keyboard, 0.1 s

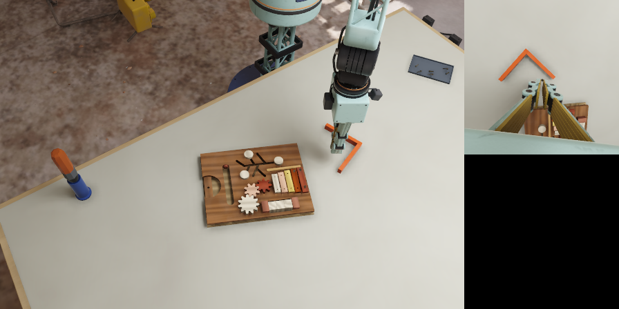R 302 1022 703, 4 100 -8, -5 -8 -100, 6. Base. Camera 1103, -1 83 55, 100 1 0

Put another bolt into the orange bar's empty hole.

> a18 r1 s15 i1 e2 l2 x1
